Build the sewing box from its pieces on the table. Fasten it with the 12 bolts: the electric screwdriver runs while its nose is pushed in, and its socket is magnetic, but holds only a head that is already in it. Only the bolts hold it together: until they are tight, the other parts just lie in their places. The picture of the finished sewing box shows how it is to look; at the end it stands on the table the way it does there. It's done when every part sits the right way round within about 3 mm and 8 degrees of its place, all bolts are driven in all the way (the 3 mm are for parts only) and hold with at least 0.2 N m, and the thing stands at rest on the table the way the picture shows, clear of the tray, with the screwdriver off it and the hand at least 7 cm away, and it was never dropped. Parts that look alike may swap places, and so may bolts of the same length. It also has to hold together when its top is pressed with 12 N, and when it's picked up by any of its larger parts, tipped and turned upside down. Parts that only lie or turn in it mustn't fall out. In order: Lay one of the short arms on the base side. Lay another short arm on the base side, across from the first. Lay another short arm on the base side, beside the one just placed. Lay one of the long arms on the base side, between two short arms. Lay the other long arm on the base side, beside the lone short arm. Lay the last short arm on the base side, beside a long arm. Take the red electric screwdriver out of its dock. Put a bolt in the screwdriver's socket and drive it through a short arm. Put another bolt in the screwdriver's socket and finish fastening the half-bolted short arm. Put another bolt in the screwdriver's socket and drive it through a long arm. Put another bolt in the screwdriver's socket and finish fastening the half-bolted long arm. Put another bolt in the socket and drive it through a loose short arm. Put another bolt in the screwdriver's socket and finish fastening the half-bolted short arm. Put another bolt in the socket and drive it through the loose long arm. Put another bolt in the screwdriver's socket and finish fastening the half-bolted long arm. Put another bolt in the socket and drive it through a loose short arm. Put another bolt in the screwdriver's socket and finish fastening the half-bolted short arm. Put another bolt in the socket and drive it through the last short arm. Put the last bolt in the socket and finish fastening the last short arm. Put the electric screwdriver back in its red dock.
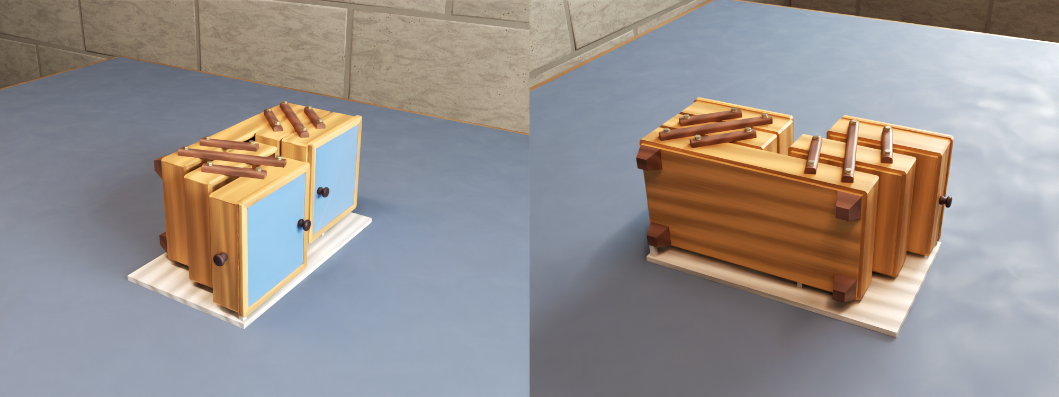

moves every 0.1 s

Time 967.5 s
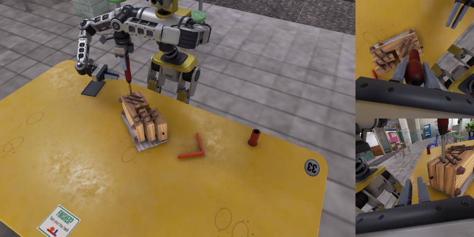C547 R416713530597511478477500403014e363679609 L438673498497600499514501599034e509627481

hold
L500499500
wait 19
L500500500
L500502500
L501504500
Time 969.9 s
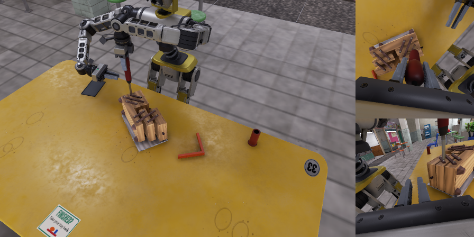C547 R416713530597511478477500403014e363679609 L438674498497600499514501599034e509627481

L501506500
L500507500
L500508500
L500507500
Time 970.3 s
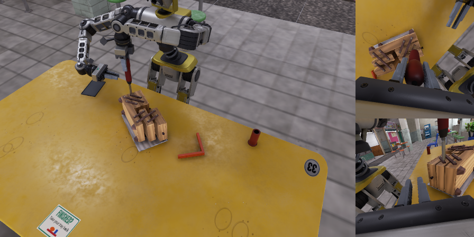C547 R416713530597511478477500403014e363679609 L438675498497600499514501599034e509628480

L500506500
hold
hold
L500507500
